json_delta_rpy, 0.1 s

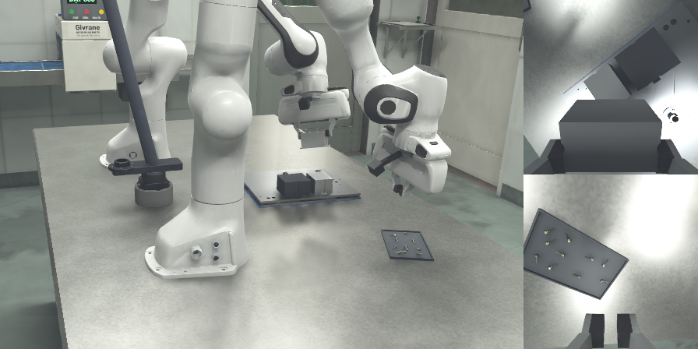R 488 -406 125, -5 14 -99, -14 98 14, 10. L 448 -37 165, -9 -42 -90, -75 63 -21, 66. Camera -304 -1487 591, 36 88 -32, 93 -37 3

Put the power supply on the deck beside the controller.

{"right": {"position": {"x": -2.1, "y": -10.9, "z": -2.1}, "rotation": {"roll": -1.9, "pitch": -0.7, "yaw": -2.0}}, "left": {"position": {"x": 9.1, "y": -7.7, "z": -2.2}, "rotation": {"roll": 2.5, "pitch": -1.1, "yaw": -7.0}, "grip": 0.69}}
